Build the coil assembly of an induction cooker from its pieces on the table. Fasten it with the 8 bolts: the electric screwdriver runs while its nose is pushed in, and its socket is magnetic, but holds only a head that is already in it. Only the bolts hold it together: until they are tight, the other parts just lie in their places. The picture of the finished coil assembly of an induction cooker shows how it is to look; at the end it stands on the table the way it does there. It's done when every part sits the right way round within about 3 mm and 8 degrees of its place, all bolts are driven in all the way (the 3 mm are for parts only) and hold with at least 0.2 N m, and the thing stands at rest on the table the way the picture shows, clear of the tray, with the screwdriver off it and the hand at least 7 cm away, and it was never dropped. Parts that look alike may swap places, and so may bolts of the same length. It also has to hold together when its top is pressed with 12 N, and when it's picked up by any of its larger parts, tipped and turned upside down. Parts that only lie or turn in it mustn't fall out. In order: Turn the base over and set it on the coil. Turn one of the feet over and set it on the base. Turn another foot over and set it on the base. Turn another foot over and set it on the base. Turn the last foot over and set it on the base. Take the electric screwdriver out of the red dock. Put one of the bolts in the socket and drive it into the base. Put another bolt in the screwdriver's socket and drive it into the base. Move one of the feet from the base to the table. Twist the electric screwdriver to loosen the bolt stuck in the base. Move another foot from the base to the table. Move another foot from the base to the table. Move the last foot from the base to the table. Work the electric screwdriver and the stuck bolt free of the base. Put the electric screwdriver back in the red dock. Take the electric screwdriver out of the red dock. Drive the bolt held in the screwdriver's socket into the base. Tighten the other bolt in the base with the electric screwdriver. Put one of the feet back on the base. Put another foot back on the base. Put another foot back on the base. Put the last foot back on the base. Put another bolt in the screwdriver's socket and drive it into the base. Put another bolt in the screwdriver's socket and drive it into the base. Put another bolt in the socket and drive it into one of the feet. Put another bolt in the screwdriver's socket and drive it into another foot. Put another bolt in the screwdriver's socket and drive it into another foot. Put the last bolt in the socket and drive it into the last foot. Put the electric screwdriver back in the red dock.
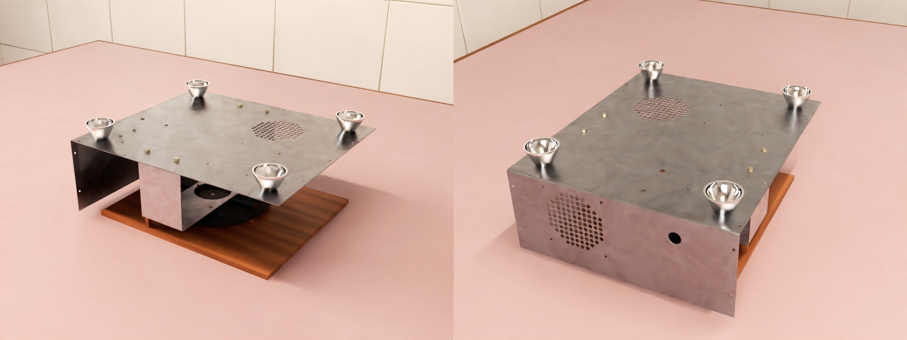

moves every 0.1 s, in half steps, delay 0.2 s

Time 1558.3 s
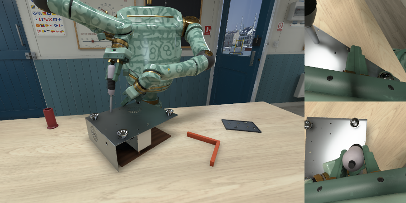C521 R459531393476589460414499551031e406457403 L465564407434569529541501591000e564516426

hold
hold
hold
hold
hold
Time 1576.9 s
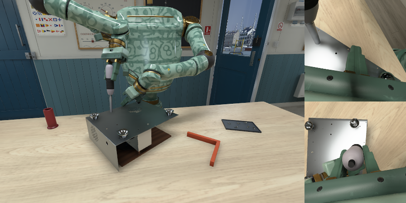C521 R457531394481589458413505550031e401458405 L465564407434569529541501591000e564516426

R502510503501498495500
hold
R502510503501498495500
R501512502
R501512502503498493500
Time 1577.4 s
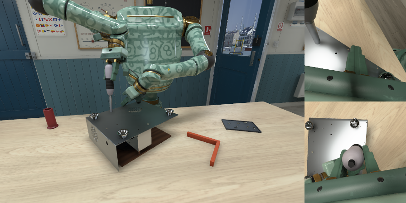C521 R457531394482589458413506549031e399458406 L465564407434569529541501591000e564516426

hold
hold
hold
hold
hold
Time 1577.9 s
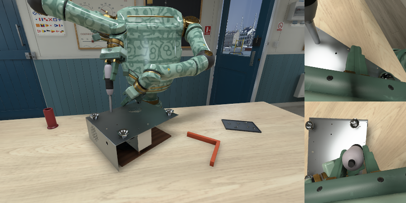C521 R456531394483589458413507549031e398458407 L465564407434569529541501591000e564516426

hold
hold
hold
hold
hold
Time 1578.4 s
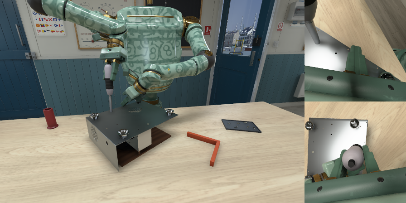C521 R456531394483589458413507549031e398458407 L465564407434569529541501591000e564516426

hold
R505512504501498495490
R505512504501498495490
R504510502502498496490
R504510502502500496490
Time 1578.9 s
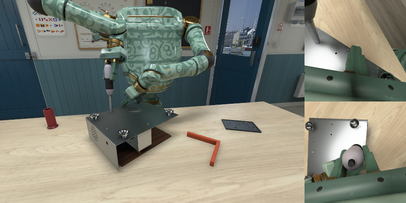C521 R456531394483589457413507549031e398458407 L465564407434569529541501591000e564516426

hold
R505510504501498495500
hold
hold
hold
